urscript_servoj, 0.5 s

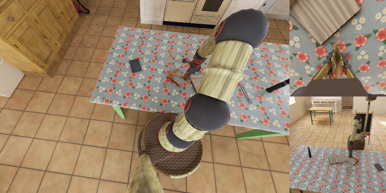R joints 41 12 39 95 4 35 89, 424 -330 839, 2 3 -100, -73 68 0, 16. Torso joints 175. Base. Camera 32 169 1644, 38 -13 -91, -31 -95 0
servoj([0.7143, 0.2042, 0.6757, 1.6611, 0.0661, 0.6064, 1.5549])
rq_move(224)
set_torso([0.175])
set_base([0.000, 0.000, 0.0000])

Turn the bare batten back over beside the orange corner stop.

servoj([0.6127, 0.1967, 0.6716, 1.6595, -0.0305, 0.6083, 1.2483])
rq_move(255)
